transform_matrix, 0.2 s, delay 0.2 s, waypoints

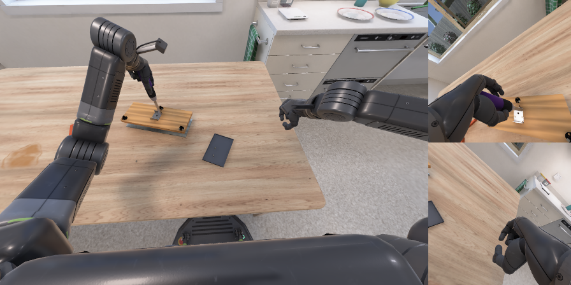R 441 -286 143, 0 0 -100, 100 0 0, 2, tips 18 34 107, 18 60 108, 7 43 74, -10 40 66, -21 39 60. L 604 214 203, -3 2 -100, -98 -20 2, 35, tips 15 -21 125, 24 -71 126, 6 -71 125, -10 -41 69, -21 -39 59. Base. Head -3 53. Camera 105 -6 561, 53 -3 -84, -6 -100 0
right matrix: -0.004 1.000 -0.003 0.441 1.000 0.004 0.005 -0.286 0.005 -0.003 -1.000 0.143; gripper: 0.002; thumb: 0.018 0.034 0.107; index: 0.018 0.060 0.108; middle: 0.007 0.043 0.074; ring: -0.010 0.040 0.066; little: -0.021 0.039 0.060
left matrix: 0.201 -0.979 -0.029 0.604 -0.979 -0.202 0.017 0.214 -0.023 0.025 -0.999 0.203; gripper: 0.035; thumb: 0.015 -0.021 0.125; index: 0.024 -0.071 0.126; middle: 0.006 -0.071 0.125; ring: -0.010 -0.041 0.069; little: -0.021 -0.039 0.059
base: 0.000 0.000 0.000
head: -0.059 0.922

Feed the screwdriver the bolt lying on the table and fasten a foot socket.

right gripper: 0.003; thumb: 0.018 0.035 0.107; index: 0.018 0.061 0.108; middle: 0.007 0.043 0.073
left matrix: 0.198 -0.980 -0.020 0.604 -0.980 -0.198 0.020 0.213 -0.023 0.016 -1.000 0.199; gripper: 0.033; thumb: 0.015 -0.023 0.124; index: 0.024 -0.071 0.125; ring: -0.010 -0.039 0.066; little: -0.022 -0.039 0.059
